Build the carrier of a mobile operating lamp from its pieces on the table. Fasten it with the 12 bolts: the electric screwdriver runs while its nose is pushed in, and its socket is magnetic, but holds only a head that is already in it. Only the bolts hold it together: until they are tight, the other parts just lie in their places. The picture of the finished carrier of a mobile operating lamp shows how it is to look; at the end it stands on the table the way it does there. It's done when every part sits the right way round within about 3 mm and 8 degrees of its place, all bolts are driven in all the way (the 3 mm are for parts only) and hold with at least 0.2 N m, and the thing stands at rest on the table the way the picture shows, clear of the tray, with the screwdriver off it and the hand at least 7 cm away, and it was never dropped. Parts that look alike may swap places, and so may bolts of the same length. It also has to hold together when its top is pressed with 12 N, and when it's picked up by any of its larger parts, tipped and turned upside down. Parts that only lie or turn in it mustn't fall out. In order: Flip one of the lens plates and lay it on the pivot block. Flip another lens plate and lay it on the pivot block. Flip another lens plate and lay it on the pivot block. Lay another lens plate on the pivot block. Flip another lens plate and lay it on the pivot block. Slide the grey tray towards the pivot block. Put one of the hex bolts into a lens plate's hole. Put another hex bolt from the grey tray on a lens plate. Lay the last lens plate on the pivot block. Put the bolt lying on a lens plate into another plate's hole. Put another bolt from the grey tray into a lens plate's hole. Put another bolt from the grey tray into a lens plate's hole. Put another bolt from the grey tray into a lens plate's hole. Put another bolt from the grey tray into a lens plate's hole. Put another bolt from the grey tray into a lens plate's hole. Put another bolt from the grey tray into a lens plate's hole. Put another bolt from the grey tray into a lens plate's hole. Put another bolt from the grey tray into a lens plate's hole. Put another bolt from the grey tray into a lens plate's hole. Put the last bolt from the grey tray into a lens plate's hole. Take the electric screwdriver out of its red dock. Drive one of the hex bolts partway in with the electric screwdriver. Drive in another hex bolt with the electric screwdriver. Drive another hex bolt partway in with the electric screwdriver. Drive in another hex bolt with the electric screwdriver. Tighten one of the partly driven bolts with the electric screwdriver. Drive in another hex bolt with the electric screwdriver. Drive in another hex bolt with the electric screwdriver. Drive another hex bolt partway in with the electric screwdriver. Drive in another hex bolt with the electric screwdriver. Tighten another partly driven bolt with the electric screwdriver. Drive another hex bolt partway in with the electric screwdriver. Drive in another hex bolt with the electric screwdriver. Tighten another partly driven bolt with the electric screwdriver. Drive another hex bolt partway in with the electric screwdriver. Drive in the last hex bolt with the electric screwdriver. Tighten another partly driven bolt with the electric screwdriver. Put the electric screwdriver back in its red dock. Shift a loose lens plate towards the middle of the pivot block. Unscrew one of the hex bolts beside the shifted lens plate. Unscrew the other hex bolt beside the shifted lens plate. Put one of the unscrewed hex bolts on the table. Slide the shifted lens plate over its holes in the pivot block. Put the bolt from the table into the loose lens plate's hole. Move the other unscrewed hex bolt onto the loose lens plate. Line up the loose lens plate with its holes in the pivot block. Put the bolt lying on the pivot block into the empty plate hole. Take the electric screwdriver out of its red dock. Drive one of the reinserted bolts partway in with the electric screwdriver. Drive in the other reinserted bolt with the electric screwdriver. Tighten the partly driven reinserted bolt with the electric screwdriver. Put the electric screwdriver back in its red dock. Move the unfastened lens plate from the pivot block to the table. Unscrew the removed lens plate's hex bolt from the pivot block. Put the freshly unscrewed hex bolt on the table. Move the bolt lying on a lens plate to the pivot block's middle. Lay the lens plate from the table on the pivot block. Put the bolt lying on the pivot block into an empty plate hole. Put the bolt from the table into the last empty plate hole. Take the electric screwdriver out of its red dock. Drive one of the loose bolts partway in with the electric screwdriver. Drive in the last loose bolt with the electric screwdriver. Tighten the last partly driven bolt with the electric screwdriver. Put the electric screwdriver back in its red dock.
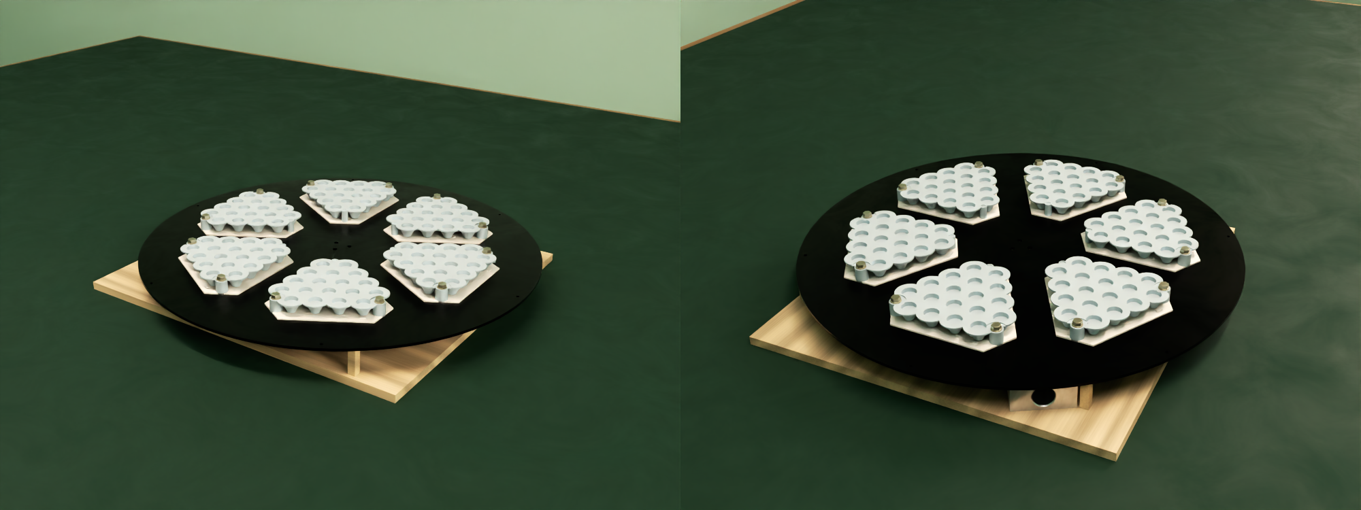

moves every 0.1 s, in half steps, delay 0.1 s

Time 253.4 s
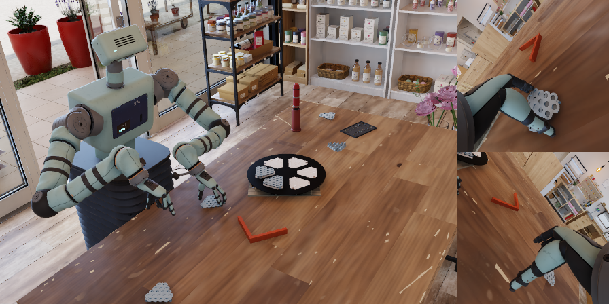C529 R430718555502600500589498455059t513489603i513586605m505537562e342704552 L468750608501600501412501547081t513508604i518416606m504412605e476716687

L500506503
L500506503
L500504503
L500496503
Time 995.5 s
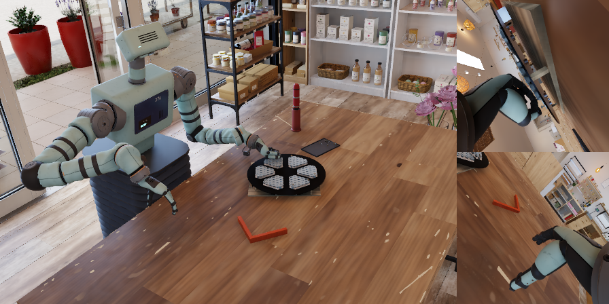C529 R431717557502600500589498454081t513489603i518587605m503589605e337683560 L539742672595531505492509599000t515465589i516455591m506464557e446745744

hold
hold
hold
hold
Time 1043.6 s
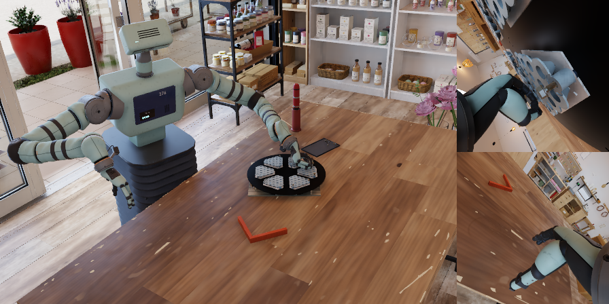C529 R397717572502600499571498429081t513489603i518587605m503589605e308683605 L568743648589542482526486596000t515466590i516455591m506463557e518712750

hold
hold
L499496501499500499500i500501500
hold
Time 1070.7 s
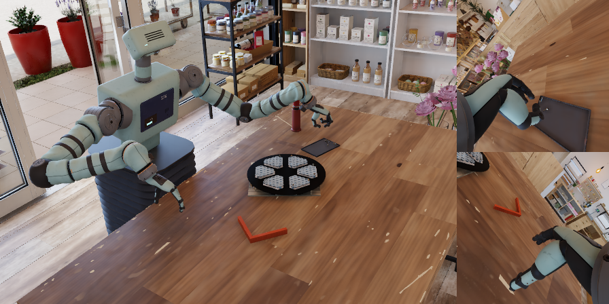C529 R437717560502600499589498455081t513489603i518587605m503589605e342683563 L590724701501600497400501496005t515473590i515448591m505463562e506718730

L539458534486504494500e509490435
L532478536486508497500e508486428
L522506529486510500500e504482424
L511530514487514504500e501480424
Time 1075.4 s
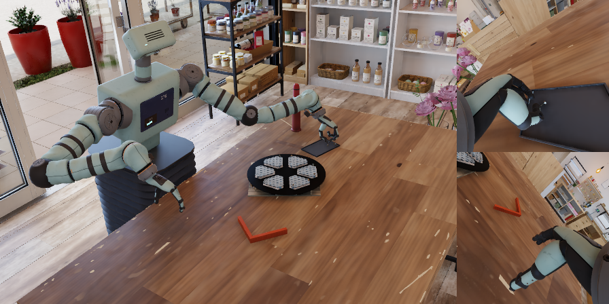C529 R437717560502600499589498455081t513489603i518587605m503589605e342683563 L597749708488597477405495531005t515473590i515448591m505463562e508712710

L497506494
L496506496
L496506496501498499500
L497504497
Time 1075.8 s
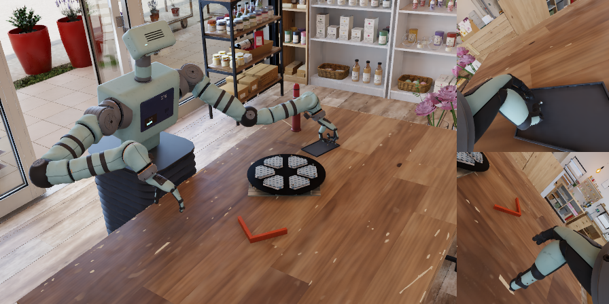C529 R437717560502600499589498455081t513489603i518587605m503589605e342683563 L596751707488597478405495530005t515473590i515448591m505463562e507714709

L497504497
L497508500
L499508501
L499508501
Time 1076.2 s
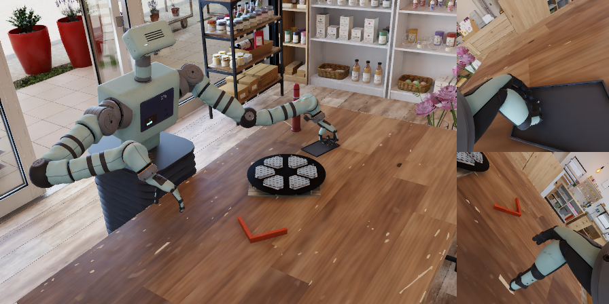C529 R437717560502600499589498455081t513489603i518587605m503589605e342683563 L596753707488597478405495530005t515473590i515448591m505463562e507714710

L497506500
L497506500
L499496501
Li500499501
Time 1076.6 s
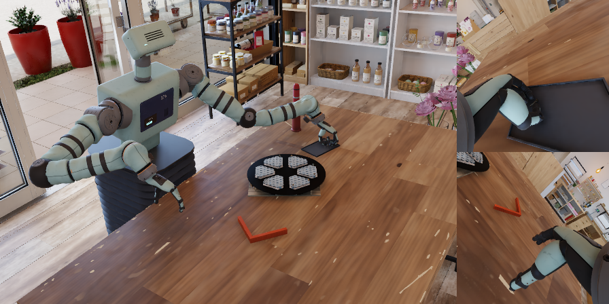C529 R436717560502600499589498455081t513489603i518587605m503589605e342683563 L596754707488597478405495530005t515473590i515448591m505463562e507715710

hold
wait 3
L497498500
L499500499
L499504499i500501500
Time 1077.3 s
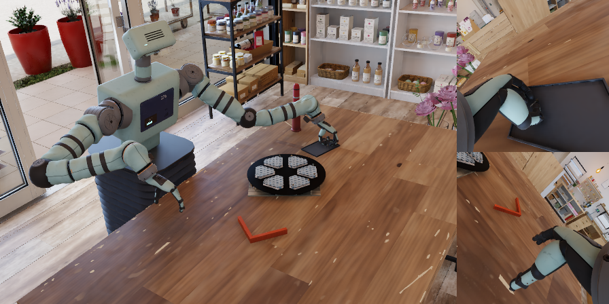C529 R437717560502600499589498455081t513489603i518587605m503589605e342683563 L596754707488597478405496530005t515473590i515448591m505463562e507715710

Lt500498499i500502499
Lt500495498i500504498m500500498
L499502501t501494498i501505498m500500497
hold
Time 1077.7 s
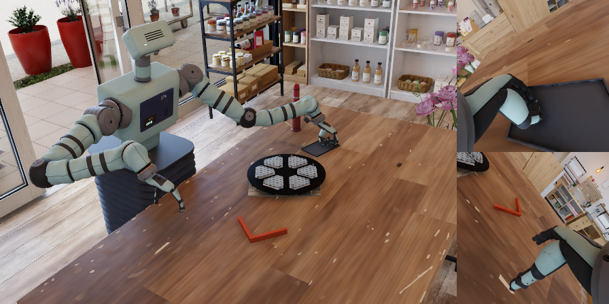C529 R437717560502600500589498455081t513489603i518587605m503589605e342683563 L596754706488597478405496530000t515470589i516451589m505463560e507715710

Li500503500m500500497
Lt500498500i500502500
Lt500498500i500502500m500500497
Lt500497499i500502500
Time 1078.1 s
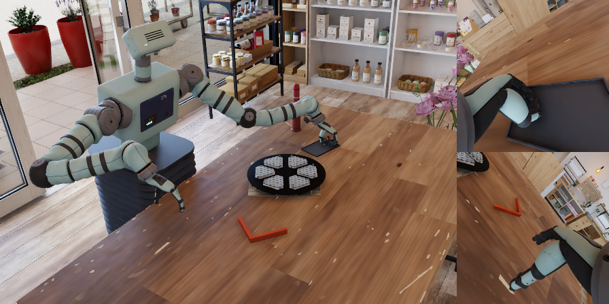C529 R437717560502600499589498455081t513489603i518587605m503589605e342683563 L596755706488597478405495530000t515467588i516454589m505463557e507715710

Lt500499500i500500501m500500497
Li500501501
Lt500500501m500500499
Lt500499501m500500501
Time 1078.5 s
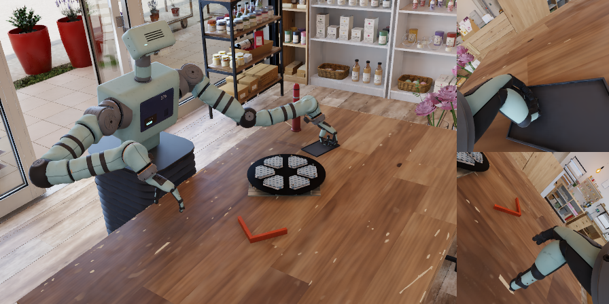C529 R436717560502600499589498455081t513489603i518587605m503589605e342683563 L596754706488597478405496530000t515466588i516454590m505463554e507715710

Li500501500
hold
Li500502500m500500501
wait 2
L499500501t499498500e497510523
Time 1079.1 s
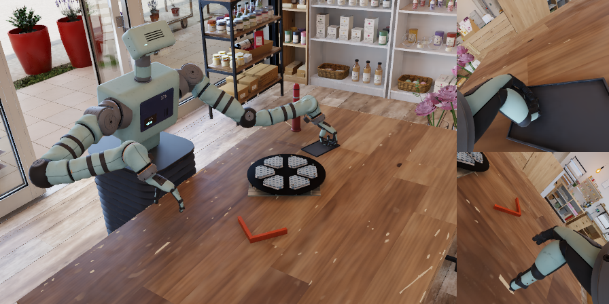C529 R436717560502600499589498455081t513489603i518587605m503589605e342683563 L596754706488597478405496530000t515466589i516455590m505463556e507715710

Lm500500499e494518542
Le495518549
Le497514551
Le498508552
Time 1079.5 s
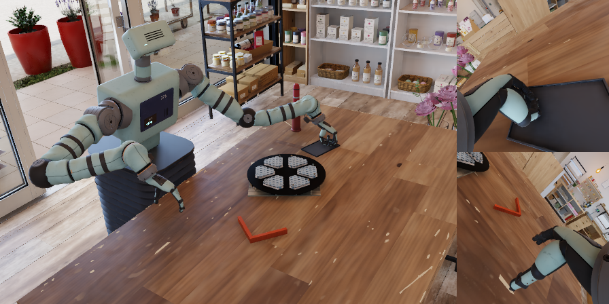C529 R436717560502600500589498455081t513489603i518587605m503589605e342683563 L596754706489597478405495530000t515466589i516455591m505463555e505718720

L499498501t500499500m500500501e500502545
L499492501i500501500
L499480501e504498513
L497466500i500502499
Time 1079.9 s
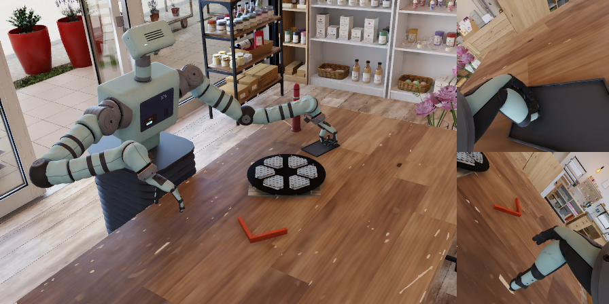C529 R437717560502600499589498455081t513489603i518587605m503589605e342683563 L596753706488597478405495530000t515466590i516455591m505463556e505719726

L494462503500498500500m500500501
L490462504499496501500
L482472504499494501500
L473486504500488500500
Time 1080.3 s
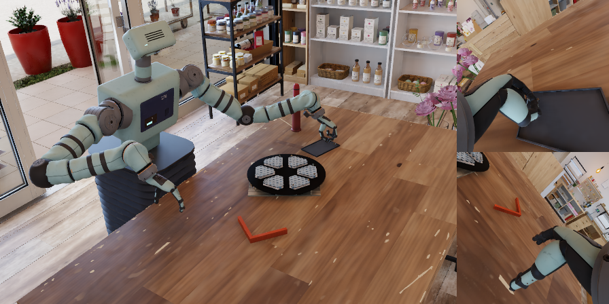C529 R437717560502600499589498455081t513489603i518587605m503589605e342683563 L595746707489597478404495528000t515466590i516455591m505463557e504720726

L469496502500484500500
L467498504500484500500
L466498502500482500500
L465498501500482500500
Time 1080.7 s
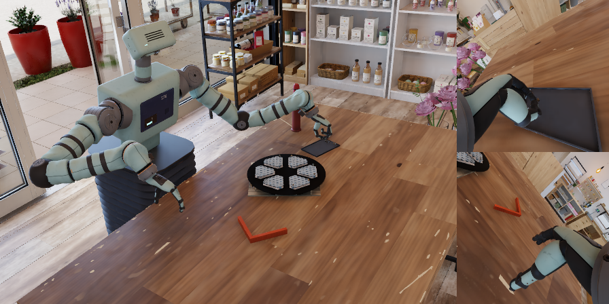C529 R437717560502600499589498455081t513489603i518587605m503589605e342683563 L588745708492597477401496516000t515466590i516455591m505463557e497728725

L465498501500482500500
L465500501499482501500
L465500501499484501500t501499500
L466500502501484501500
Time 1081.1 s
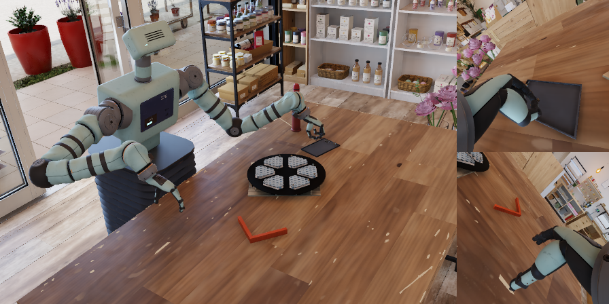C529 R437717560502600499589498455081t513489603i518587605m503589605e342683563 L581745708496597475400496502000t515466590i516455591m505463557e490733722

L466500502501482501500
L466498502500482500500
L466498505500482500500
L465500504499482501500e472514503
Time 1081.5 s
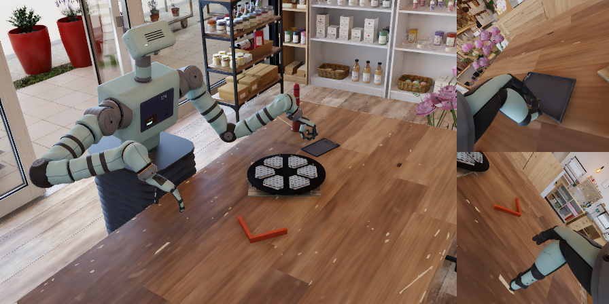C529 R437717560502600499589498455081t513489603i518587605m503589605e342683563 L573746708499597475401496488000t515466590i516455591m505463557e482738719

L465502504499482501500e472514517
L465500504501484501500e474514520
L465500504501484501500e476512518
L466498502500482500500e476512515
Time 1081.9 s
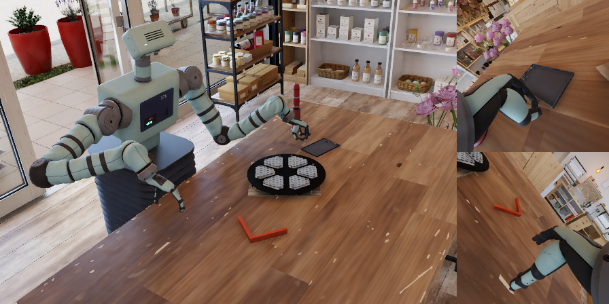C529 R436717560502600500589498455081t513489603i518587605m503589605e342683563 L565746709502597475403496474000t516466590i516455591m505463557e476741723

L466498502499482501500e476510515
L465500504499482501500e477510514
L465500501500482500500e477508514
L466502502500482500500e479508515
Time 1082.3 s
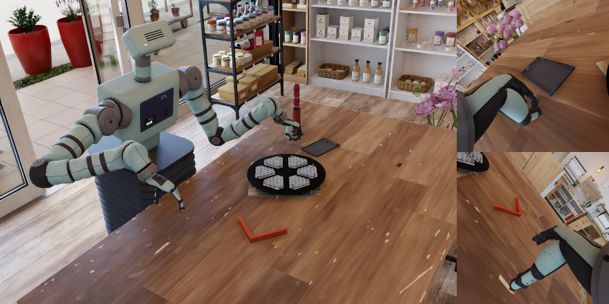C529 R437717560502600500589498455081t513489603i518587605m503589605e342683563 L557746709506597476408496461000t516466590i516455591m505463557e470743727

L466502505500482500500e479506515
L466500505499484501500e481506513
L466500505499484501500e483504511
L467502504501484501500e481504513
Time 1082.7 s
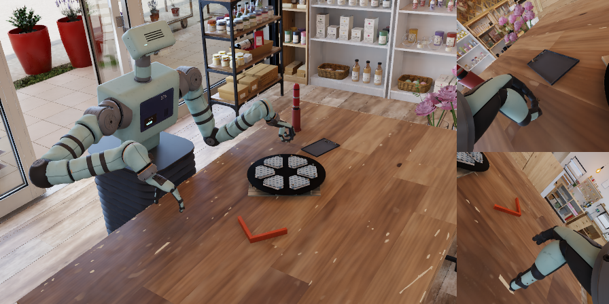C529 R436717560502600500589498455081t513489603i518587605m503589605e342683563 L550747710509597476414496449000t516466590i516455591m505463557e465745730

L470506501501486501500e483502514
L480514500500490500500
L490518501500494500500e493502518
L496516501499498501500e501498524
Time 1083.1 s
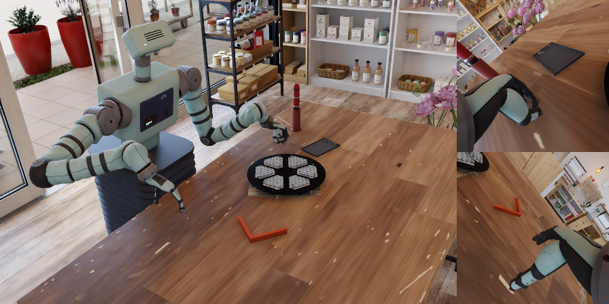C529 R436717560502600500589498455081t513489603i518587605m503589605e342683563 L544750710512597478420496441000t516466590i516455591m505463557e461745734

L497510503
hold
hold
L500498500
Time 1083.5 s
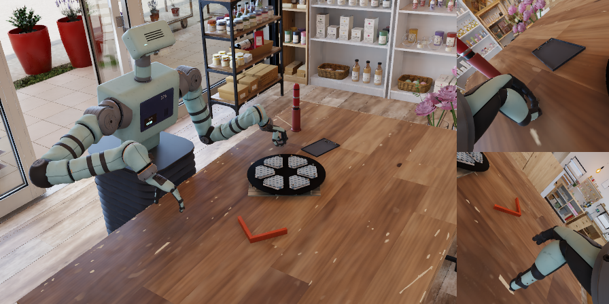C529 R436717560502600499589498455081t513489603i518587605m503589605e342683563 L544752710511597477420496440000t516466590i516455591m505463557e461745736

hold
hold
L500498503
L500500503
L499504501
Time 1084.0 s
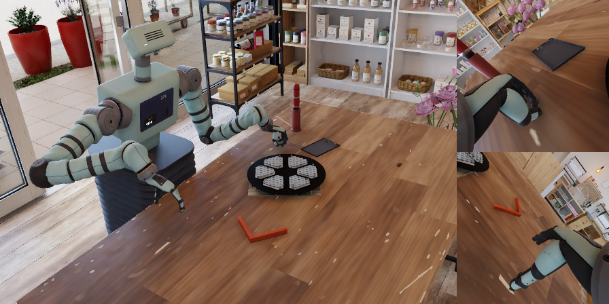C529 R437717560502600500589498455081t513489603i518587605m503589605e342683563 L544752710511597477420495440000t516466590i516455591m505463557e461745736

L499506501
L500506503t499499499
L501506501
L500506500
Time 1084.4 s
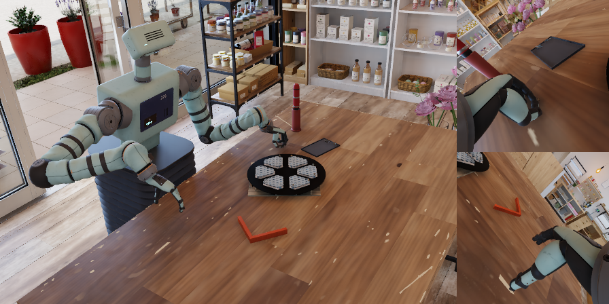C529 R436717560502600500589498455081t513489603i518587605m503589605e342683563 L544754710511597477420495440000t515466590i516455591m505463557e461745737

L500506500t500499500
L499504501
L499498501
hold
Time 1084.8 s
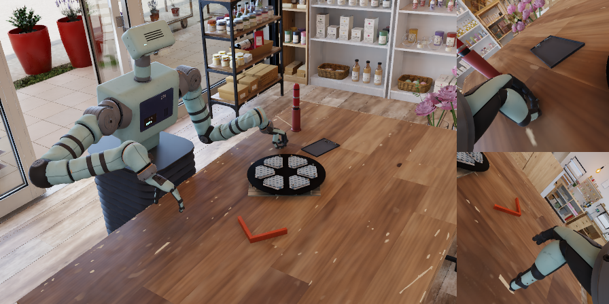C529 R436717560502600500589498455081t513489603i518587605m503589605e342683563 L544755710511597478420496440000t515466590i516455591m505463557e460745737

hold
hold
hold
hold
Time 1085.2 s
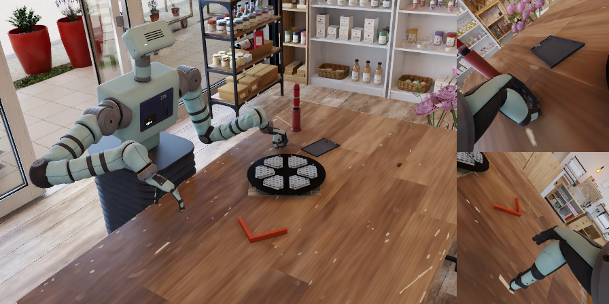C529 R436717560502600500589498455081t513489603i518587605m503589605e342683563 L544755710511597477420495440000t515466590i516455591m505463557e460745737

hold
hold
Li500501500
L500496500t500501500i500499500
hold
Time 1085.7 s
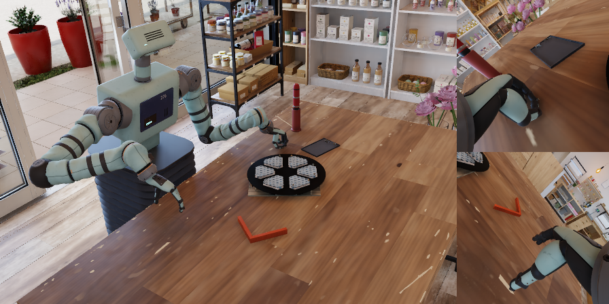C529 R436717560502600500589498455081t513489603i518587605m503589605e342683563 L544754710511597477420495440000t515466590i516455591m505463557e460745737

Lt500502500i500498500
Lt500506500i499494500m500500502
Lt500507500i499493500
L500496503m500499503
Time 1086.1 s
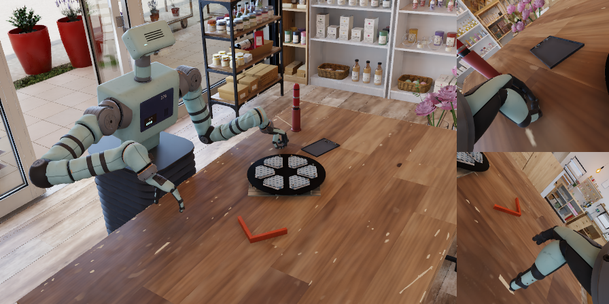C529 R437717560502600500589498455081t513489603i518587605m503589605e342683563 L544754710511597477420495440002t515471590i515450591m505463558e460745737

L499494504i500497501m500500502
L499488504i500499501m500500502
L497480506m500500502e508498503
L496476507m500500502
